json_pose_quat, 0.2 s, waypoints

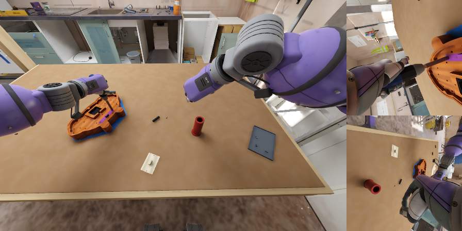R 500 -88 985, 70 -17 -70, -20 89 -41, 0, tips 18 39 107, 19 51 108, 7 44 71, -10 41 63. L 648 354 923, 75 52 -40, -56 83 3, 0, tips 64 -96 78, 21 -35 80, 4 -32 72, -11 -26 52. Base. Head 0 50. Camera 179 0 1251, 64 0 -76, 0 -100 0
{"right": {"position": [0.500, -0.088, 0.985], "rotation": [0.354, -0.174, 0.905, -0.160], "gripper": 0.000, "thumb": [0.018, 0.039, 0.107], "index": [0.019, 0.051, 0.108], "middle": [0.007, 0.044, 0.071], "ring": [-0.010, 0.041, 0.063]}, "left": {"position": [0.648, 0.354, 0.923], "rotation": [0.521, -0.235, 0.803, 0.172], "gripper": 0.000, "thumb": [0.064, -0.096, 0.078], "index": [0.021, -0.035, 0.080], "middle": [0.004, -0.032, 0.072], "ring": [-0.011, -0.026, 0.052]}, "base": [0.000, 0.000, 0.000], "head": [0.000, 0.871]}

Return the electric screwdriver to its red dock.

{"right": {"position": [0.501, -0.088, 0.985], "thumb": [0.018, 0.041, 0.106], "index": [0.019, 0.049, 0.107]}, "left": {"position": [0.648, 0.355, 0.919], "rotation": [0.523, -0.234, 0.801, 0.174], "thumb": [0.064, -0.096, 0.080], "index": [0.022, -0.036, 0.073], "middle": [0.005, -0.035, 0.066], "ring": [-0.011, -0.031, 0.050]}}
